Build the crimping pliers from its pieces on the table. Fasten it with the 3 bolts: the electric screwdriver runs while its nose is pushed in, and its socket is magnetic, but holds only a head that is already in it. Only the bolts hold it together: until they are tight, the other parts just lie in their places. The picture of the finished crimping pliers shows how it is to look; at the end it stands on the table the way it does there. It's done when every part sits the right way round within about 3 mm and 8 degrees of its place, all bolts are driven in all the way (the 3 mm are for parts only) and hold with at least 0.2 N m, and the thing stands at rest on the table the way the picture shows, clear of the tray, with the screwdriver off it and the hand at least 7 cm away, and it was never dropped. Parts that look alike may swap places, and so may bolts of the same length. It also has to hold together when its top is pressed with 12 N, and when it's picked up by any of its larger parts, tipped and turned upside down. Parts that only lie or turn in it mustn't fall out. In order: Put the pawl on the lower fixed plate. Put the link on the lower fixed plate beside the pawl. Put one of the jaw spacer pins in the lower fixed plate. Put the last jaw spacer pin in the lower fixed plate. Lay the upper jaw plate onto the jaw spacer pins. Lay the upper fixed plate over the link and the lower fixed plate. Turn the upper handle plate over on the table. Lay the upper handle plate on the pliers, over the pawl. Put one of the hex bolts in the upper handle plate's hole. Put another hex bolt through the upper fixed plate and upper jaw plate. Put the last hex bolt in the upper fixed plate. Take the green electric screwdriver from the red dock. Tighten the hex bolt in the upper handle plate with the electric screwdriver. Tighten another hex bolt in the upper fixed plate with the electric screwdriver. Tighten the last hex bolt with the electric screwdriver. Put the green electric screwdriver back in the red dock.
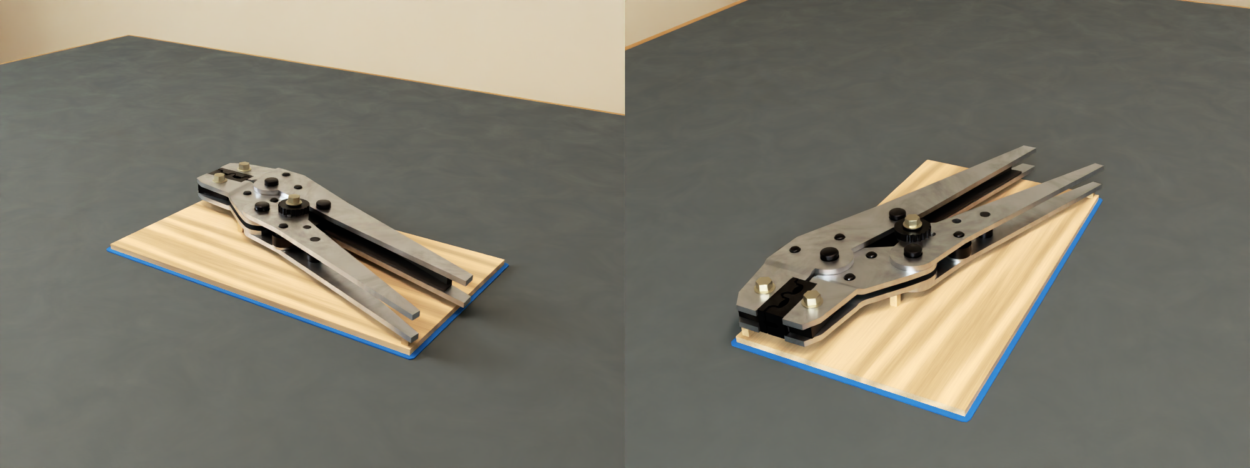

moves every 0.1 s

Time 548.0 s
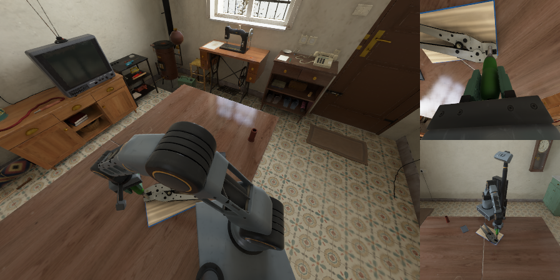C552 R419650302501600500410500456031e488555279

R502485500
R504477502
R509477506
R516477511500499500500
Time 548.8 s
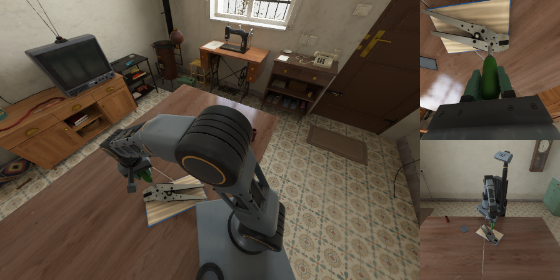C552 R432635310500600499411500454031e503546279

R543485528500497500500
R544487528500497500500
R544488527500497499500
R542489526501497499500
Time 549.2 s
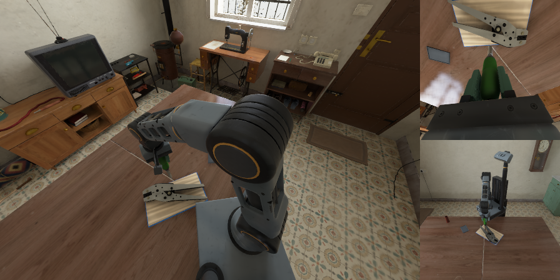C552 R452629323501600499414500450031e515542279

R541489527501497500500
R541488529500497500500
R543489531500497499500
R544491531
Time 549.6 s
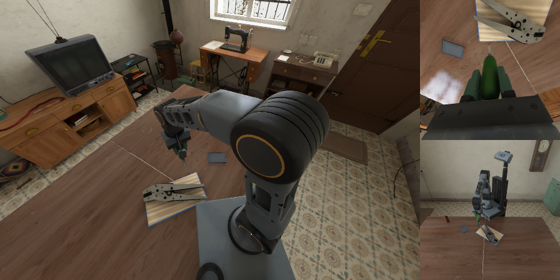C552 R469624334501600499416500446031e523540278

R544492530500498499500
R545494530500497500500
R545495531501496500500
R545494531501497499500
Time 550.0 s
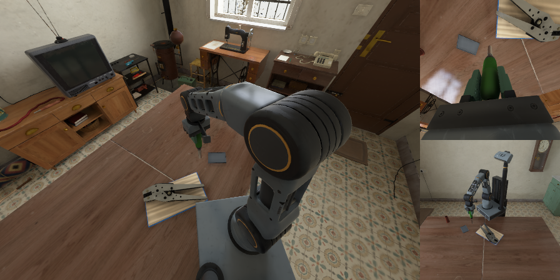C552 R488622347501600498418500443031e528539278

R544494530500497499500
R544496531500497499500
R544498530500497499500
R545499531501497500500
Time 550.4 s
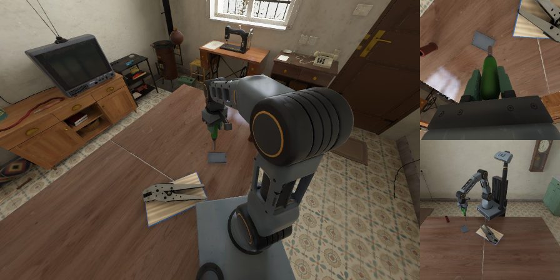C552 R506620359502600498420500439031e530540283

R546499531501497500500
R547500532500497499500
R547500532500497499500
R547502533500497500500
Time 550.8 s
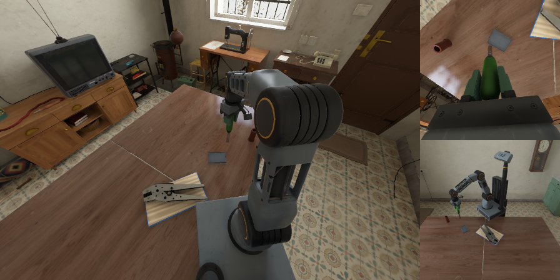C552 R523620370502600497423500437031e533543292

R546503532501497500500
R546505531501497499500
R546506531501497499500
R547505532500497500500
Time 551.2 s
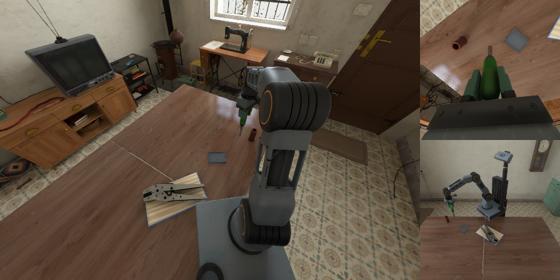C552 R542622382502600498426500433031e539548303

R546504532500497500500
R544504531
R540506528501498499500
R535508524501497499500
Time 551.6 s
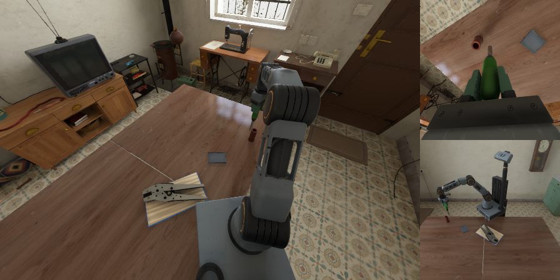C552 R562624396501600497428499431031e546557315

R528510520
R520510515500499500500
R513509511500499500500
R506506505
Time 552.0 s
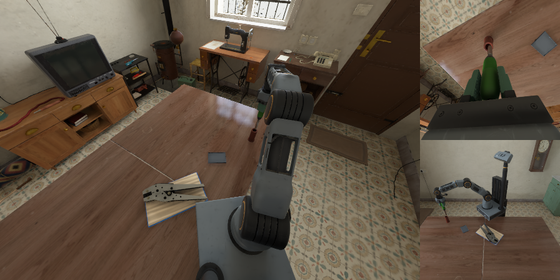C552 R572628402501600497430499429031e551565321

R502504502
R500501500
hold
hold
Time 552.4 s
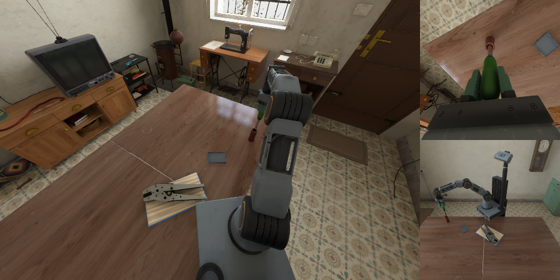C552 R572629403502600497430499429031e551565322

hold
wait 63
R500500501
R500503502501500500500
R499509502501500501500
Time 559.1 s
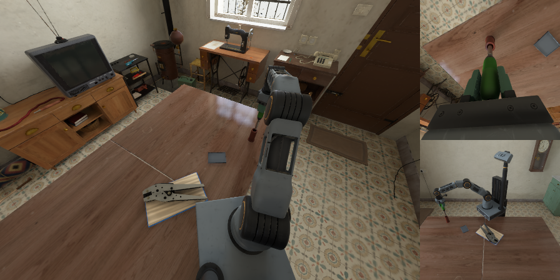C552 R572630403502600498430500429031e551566322

R499515502502500501500
R499520502
R499523501
R499524500
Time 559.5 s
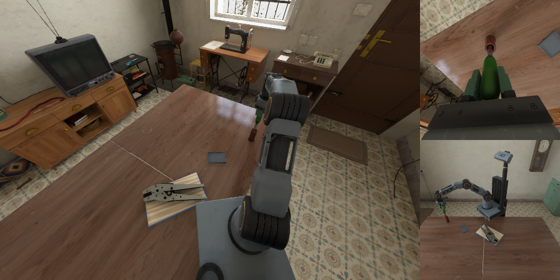C552 R571639404501600500430500428031e551567324

R499524500
R500523500
R500524498
R500522498
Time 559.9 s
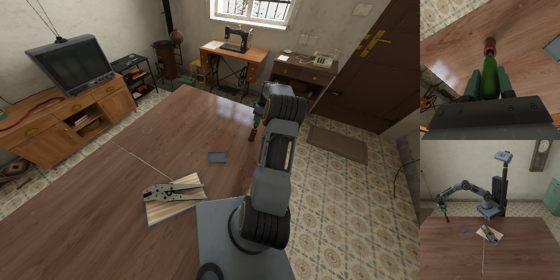C552 R571648404501600500430500428031e552570326

R500518499
R500514501
R500511501
R500508500
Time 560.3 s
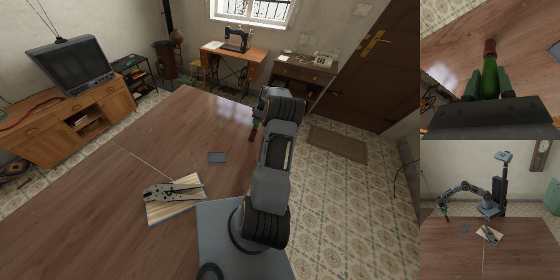C552 R571655404501600500430500428031e552572328

R500508500
hold
hold
hold
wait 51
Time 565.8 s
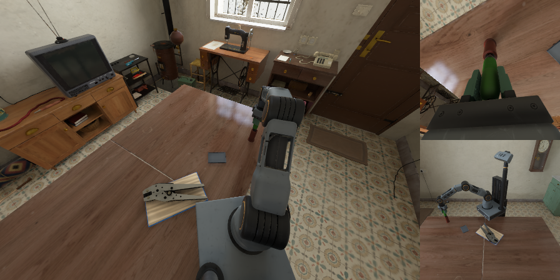C552 R571655404500600500430500428031e553573328

R501505498
R501504497
R501502497
hold
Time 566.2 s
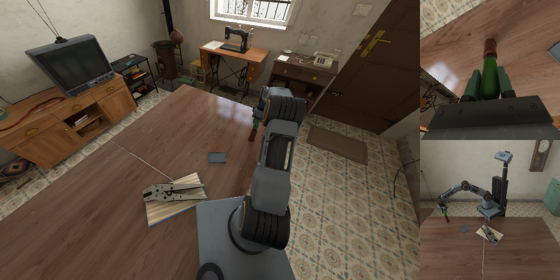C552 R572655403500600501430501428031e552572327

hold
hold
hold
R500500500
R500501500
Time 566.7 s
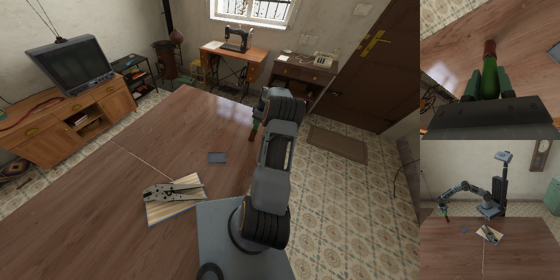C552 R572656403501600500430500428031e552572327

hold
R500501499
R500502500
R500502500
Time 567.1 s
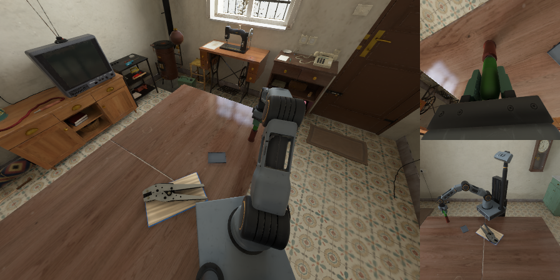C552 R572656403501600500430500428031e553572327

hold
R500501499
hold
hold
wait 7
